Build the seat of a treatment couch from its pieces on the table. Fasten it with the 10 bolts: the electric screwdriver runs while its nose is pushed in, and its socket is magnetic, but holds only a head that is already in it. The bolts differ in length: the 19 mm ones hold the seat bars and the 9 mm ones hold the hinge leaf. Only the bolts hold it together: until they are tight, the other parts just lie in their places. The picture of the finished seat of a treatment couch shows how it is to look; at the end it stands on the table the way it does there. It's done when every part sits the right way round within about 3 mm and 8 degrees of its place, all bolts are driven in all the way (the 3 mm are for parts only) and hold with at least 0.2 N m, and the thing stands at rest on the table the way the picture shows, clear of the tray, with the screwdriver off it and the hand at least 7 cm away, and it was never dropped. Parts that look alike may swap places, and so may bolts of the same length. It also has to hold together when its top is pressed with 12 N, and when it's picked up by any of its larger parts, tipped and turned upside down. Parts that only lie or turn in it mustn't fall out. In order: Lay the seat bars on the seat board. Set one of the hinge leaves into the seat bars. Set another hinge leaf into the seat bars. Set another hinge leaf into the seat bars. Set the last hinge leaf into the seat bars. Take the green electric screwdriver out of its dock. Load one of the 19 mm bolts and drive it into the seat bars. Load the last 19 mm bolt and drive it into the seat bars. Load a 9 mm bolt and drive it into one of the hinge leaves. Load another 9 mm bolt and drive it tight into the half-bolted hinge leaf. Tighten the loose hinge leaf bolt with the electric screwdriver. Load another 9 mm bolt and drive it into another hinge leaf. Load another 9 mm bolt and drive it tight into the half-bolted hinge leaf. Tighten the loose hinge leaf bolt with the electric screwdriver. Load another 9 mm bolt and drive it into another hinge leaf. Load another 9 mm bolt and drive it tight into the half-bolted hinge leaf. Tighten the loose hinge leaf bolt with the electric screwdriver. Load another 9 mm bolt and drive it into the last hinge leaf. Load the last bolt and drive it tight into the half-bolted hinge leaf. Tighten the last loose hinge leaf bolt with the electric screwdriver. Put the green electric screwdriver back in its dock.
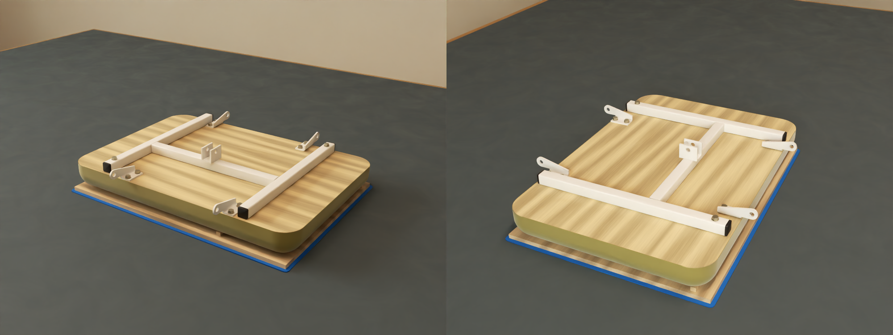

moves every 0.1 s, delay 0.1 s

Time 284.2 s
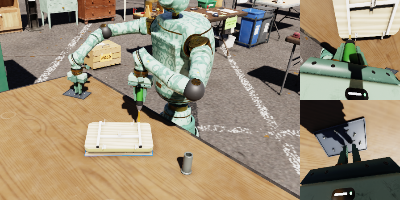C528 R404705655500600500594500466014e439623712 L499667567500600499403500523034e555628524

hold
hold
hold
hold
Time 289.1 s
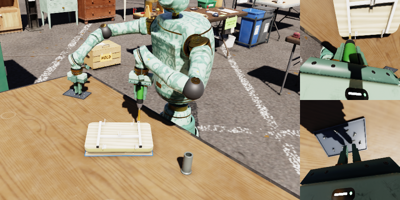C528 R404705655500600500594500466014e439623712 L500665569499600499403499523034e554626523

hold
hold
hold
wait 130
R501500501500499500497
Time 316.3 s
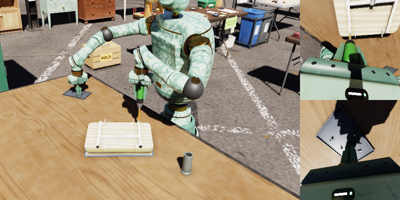C528 R404709659501600500574499567002e441628715 L500665569499600500403499523034e554626524

hold
hold
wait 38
R501497501500500500490 L498498502
R501488500499499500500 L491496508502500500500
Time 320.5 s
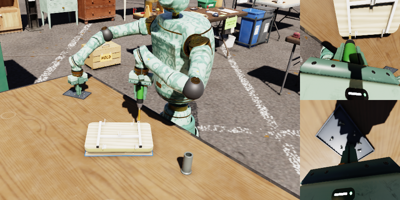C528 R404709659501600500574499567002e441628715 L500665569499600500403499523034e554626524

R503479498496493501500 L482495515504500499500
R510472492490478504500 L472493523506499499500
R516470486484465507500 L466491529508499498500
R522473483482459511500 L463489531508499498500
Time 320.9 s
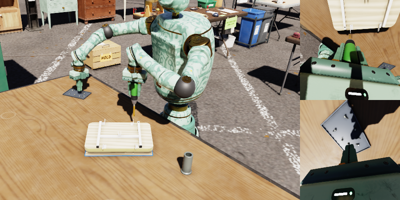C528 R407700657498600491559509580002e441625721 L491663576501600506403500522034e545626526

R526478482481457515500 L461489532508499498500e460503522
R530484482481456518500 L461489532509499499500
R533490482482457521500 L462489533509498499500
R535494481483459525500 L461489532509498499500
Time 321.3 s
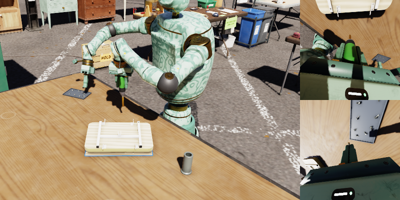C528 R417692649491592461497539592002e446626736 L474659589505598519402501521034e528626535

R537496481483461529500 L460489532509499499500
R537496482484463531500 L461489531509499498500
R538496483485465534500 L465491530508499499500e472500533
R538496483485467537500 L471496525506499499500
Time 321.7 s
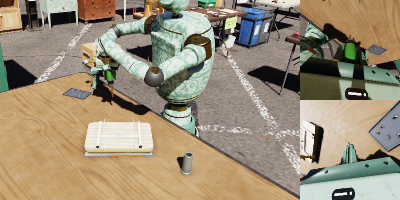C528 R432690641484575435434541563002e452630746 L458655602508595531402502520034e514625547

R538496480486471537500 L481504520505499500500
R539499474488478533500 L491508513
R537503470491485525500 L498510507
R529506470495492514500
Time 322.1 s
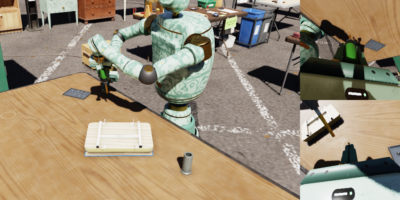C528 R448689632481552417404508527002e459639749 L451657609508593536402501519034e507627557

R520507475 L501501501
R513506481
R508504488
R504501494
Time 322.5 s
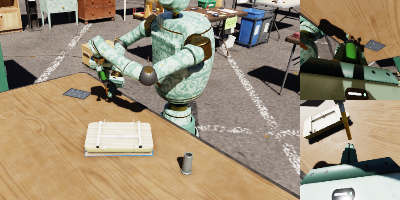C528 R456692622481548415403501522002e462651741 L451658610508593536402501519034e507629557

hold
hold
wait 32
L503499500500501500500
L505499499
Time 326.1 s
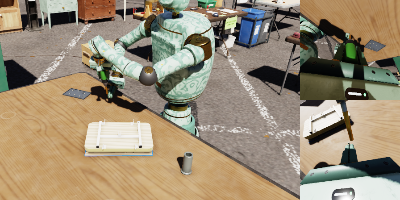C528 R456692622481549415403501522002e462652740 L451658610508593536402501519034e508629557

L506500499500502501500
L506500499501502501500
L504501500
L503501500500501500500
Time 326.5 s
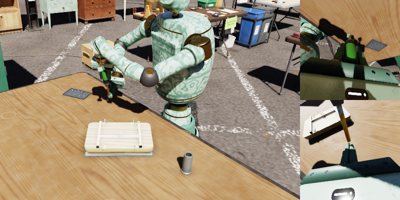C528 R456692622481549415403501522002e462652740 L453659609508593537402500521034e509629556

L501501501
L501500501
hold
L501499500
hold
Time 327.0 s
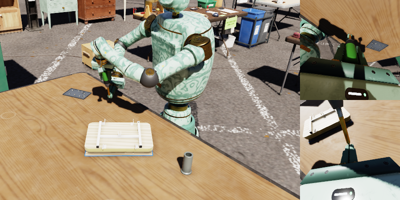C528 R456692622481549415403501522002e462652740 L454660610508593536402500522034e509630556

hold
L500499500
hold
L501500501
hold
L501499501500498499500
L501499500500496499500
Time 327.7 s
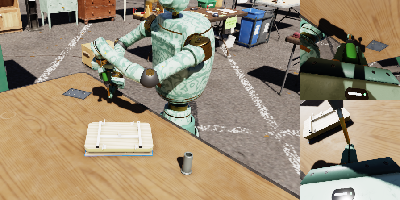C528 R456692622481549415403501522002e462652740 L454660610508593536402500522034e509630556

L501499500500496498500
L500500500500496498500
L500500501500496498500
L501499501500495498500
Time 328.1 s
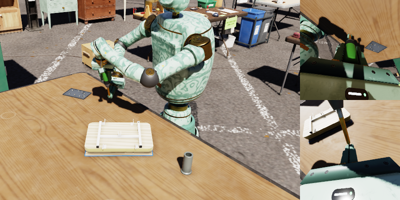C528 R456692622481549415403501522002e462652740 L454660610508593536401502517034e509630555

L501499500500495499500
L501499500500495498500
L500499500500496498500
L500499501500496499500
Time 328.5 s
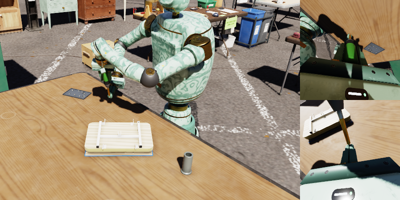C528 R456692622481549415403501522001e462652740 L454661610508593536401505510034e509630555

hold
L501499500500499500500
hold
hold
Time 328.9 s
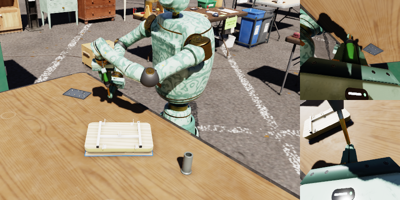C528 R456692622481549415403501522001e462652740 L454661610508593536400506506034e509629555

hold
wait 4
R501500501500500500514
R501500501500500500513
hold
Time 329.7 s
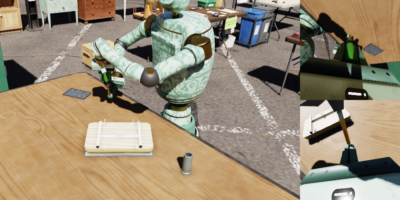C528 R456692622481549415403501522015e462652740 L454661610508593536400506506034e509629555

R500499500
R501497504 L500494498
R503493512 L500485494
R502489521500504494500 L500482483499500500500
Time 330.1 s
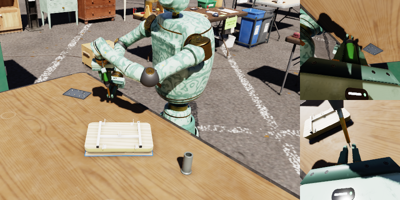C528 R457692623481549415403501522014e462652740 L453660609508593536400506506034e509629555

R496488526500511481500 L501488467497501501500
R489490524500519469500 L501496454495503502500e511496482
R484495517500525461500 L501500447494503503500
R481501511500529458500 L501502446493503502500
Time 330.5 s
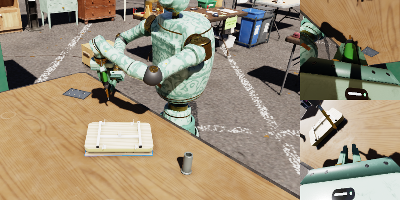C528 R454688633481555419414530541014e463645749 L454656595507595531400504508034e512625549

R479502509501532458500 L501501446493503502500
R479502509501533459500 L501502446493503502500
R479502509501535460500 L502502446494503503500
R480502508501536462500 L502501447494503503500
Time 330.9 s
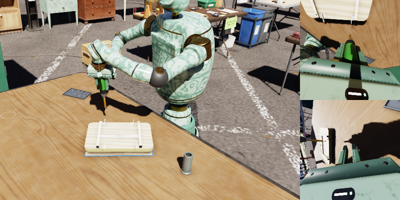C528 R445689637482567428472567569014e461643748 L454657572505597522401503512034e518623542

R479502509502538464500 L503501447493504502500
R478502509502539465500 L503501447493504502500e508502494
R479501509502540466500 L502502447493503502500
R480501509502542468500 L502503447493503502500
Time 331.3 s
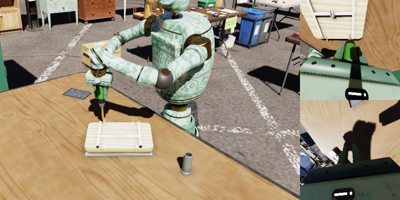C528 R436690640484578439546560565014e459643745 L455658549503599513402501517034e522623538

R479501510503543470500 L501502447493503502500
R480502510503544472500 L501502452494503502500
R479501510503545473500 L501501459494502501500
R479501510503546475500 L501500468495502501500
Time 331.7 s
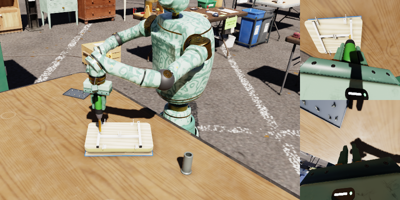C528 R427691644486587453594527520014e456643741 L456660528501600504402500521034e524624537

R479501510503547477500 L500499478
R480501510504548479500 L500499486498501501500
R480501510504549480500 L500499494
R480502509504550482500
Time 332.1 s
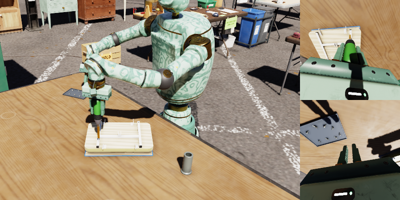C528 R418691648488593467589496455014e452642735 L456660519500600500403500523034e523623537

R480503509505550484500
R481504508505550487500
R482506509505551489500
R482508509505552491500
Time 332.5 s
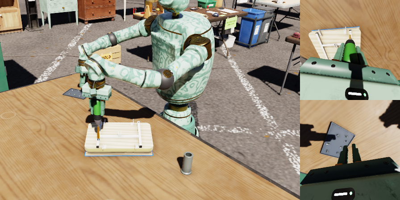C528 R410693652490598482534486407014e448640728 L456660519500600500403500523034e523623537

R483509509506552492500
R483510508506552494500
R483511508506551497500
R485511508506548499500
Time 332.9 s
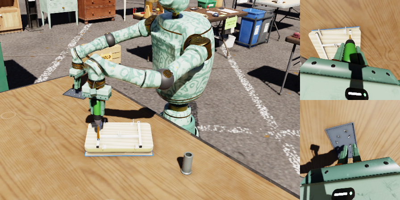C528 R402698655493600497459495409014e445638719 L456660519500600500403500523034e523623537

R486509508506542500500
R490510506505532501500
R495512503502518501500
R499511502501508501500
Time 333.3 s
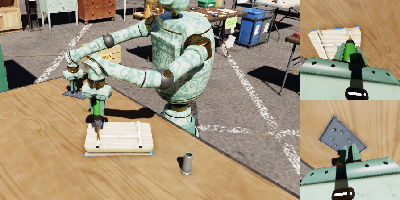C528 R397702658495599509418501443014e443638711 L456660519500600500403500523034e523623537

R500506502
hold
hold
hold
hold
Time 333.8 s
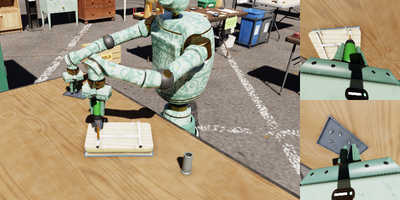C528 R397705658495599509416500446014e444639709 L456660519500600500403500523034e523623537

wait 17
L500499499
L499500497
L499500497
L499500497
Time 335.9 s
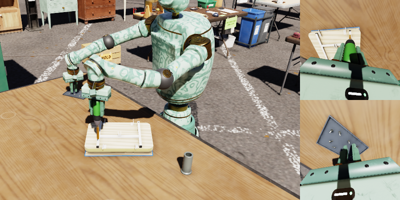C528 R397705658495599509416500446014e444639710 L455661518500600500403500523034e523623538

L500500498
L500501500
hold
L501500501
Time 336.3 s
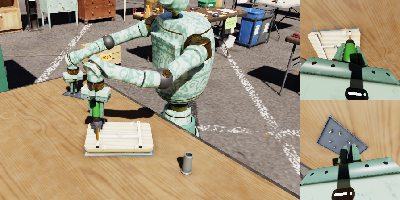C528 R397705658495599509416500446014e444639710 L455662518500600500403500523034e522623538

L501499500
L501499500
L500499500
hold
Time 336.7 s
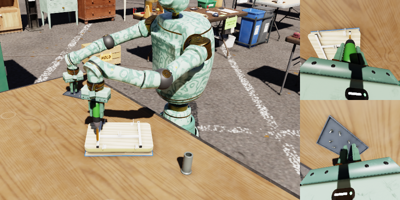C528 R397705658495599509416500446014e444639710 L455662518500600500403500523034e522623538

L501499501
L501499501
hold
hold
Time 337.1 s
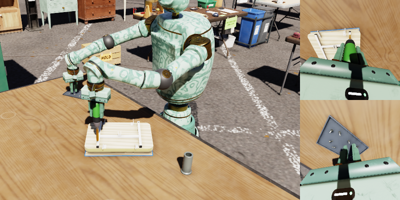C528 R397705658495599509416500446014e444639710 L455662518500600500403500523034e522623538

L501499500
hold
L500500500
L500501501
L500501501
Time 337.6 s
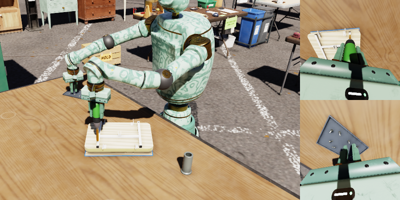C528 R397705658495599509416500446014e444639710 L455663517500600500403500523034e522624538

L501501500
L501501500
L501501500
L501501501
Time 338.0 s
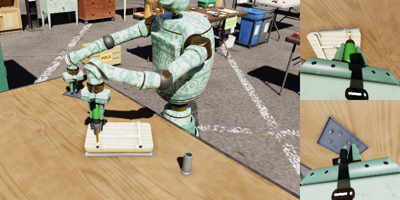C528 R397705658495599509416500446014e444639710 L455664517500600500403500523034e522624538

hold
L500500500
L500500500
hold
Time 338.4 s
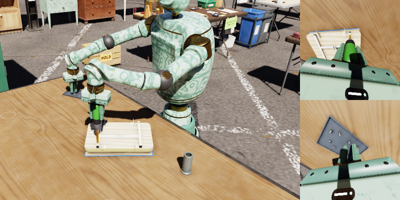C528 R397705658495599509416500446014e444639710 L455665518500600500403500523034e523625538

L501499501
hold
hold
L500499500
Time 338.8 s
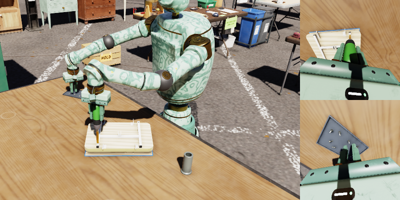C528 R397705658495599509416500446014e444639710 L455665518500600500403500523034e523625538

hold
hold
L501500501
hold
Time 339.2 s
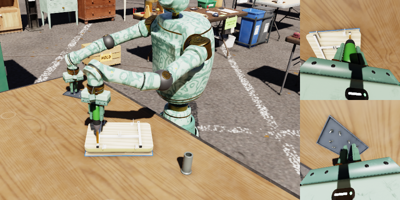C528 R397705658495599509416500446014e444639710 L455665518501600500403501523034e522625539

L501498500
L500498500
hold
hold
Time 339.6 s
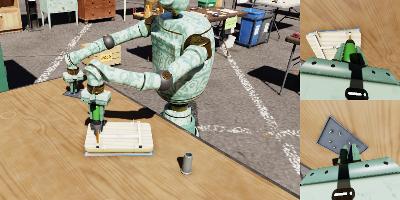C528 R397705658495599509416500446014e444639710 L455665518500600500403500523034e523625538

hold
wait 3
L501499500
L501500501
L501502501
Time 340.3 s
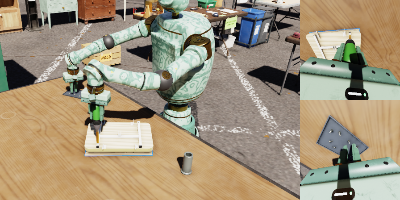C528 R397705658495599509416500446014e444639710 L455665518501600500403501523034e522625539

L500503500
L500504500
L500504500
hold
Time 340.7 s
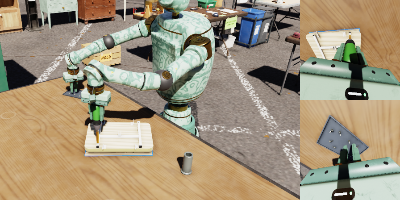C528 R397705658494599509416500446014e444639710 L455666518501600500403500523034e522625539

hold
L501503500
hold
L501503501
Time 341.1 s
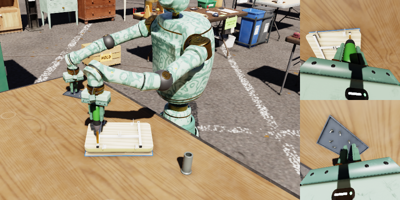C528 R397705658495599509416500446014e444639710 L455666518501600500403501523034e522625539

hold
L500503501
L500504500
hold
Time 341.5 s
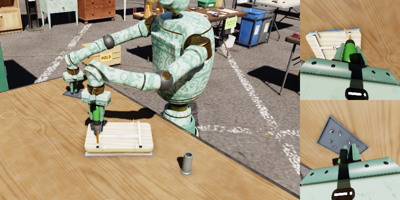C528 R397705658495599509416500446014e444639709 L455666518500600500403500523034e523626539

L500503500
hold
L501503500
hold
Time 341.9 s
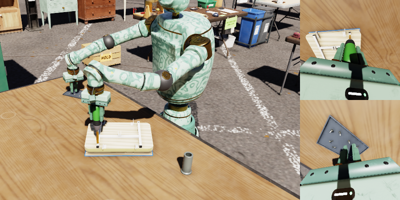C528 R397705658494599509416500446014e444639709 L455666518501600500403501523034e522625539

hold
hold
L500503501
hold
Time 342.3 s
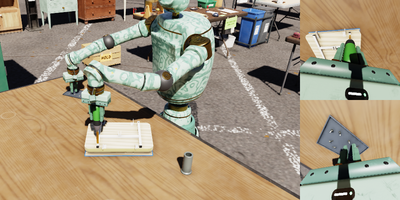C528 R397705658495599509416500446014e444639710 L455666518500600500403500523034e523626539

L500504500
hold
hold
hold
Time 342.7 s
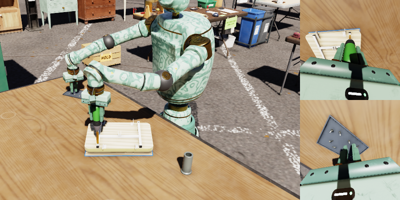C528 R397705658494599509416500446014e444639710 L455667518501600500403501523034e522626539

hold
hold
hold
hold
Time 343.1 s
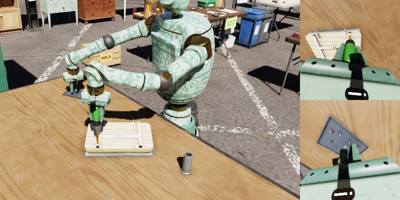C528 R397705658494599509416500446014e444639710 L455667518501600500403501523034e522626539

hold
L501504500
hold
hold
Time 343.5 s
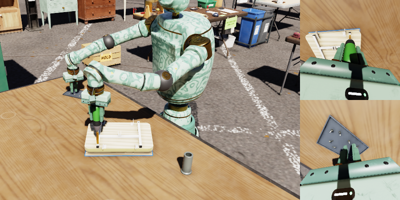C528 R397705658494599509416500446014e444639710 L455667518501600500403501523034e523626539

hold
hold
hold
hold
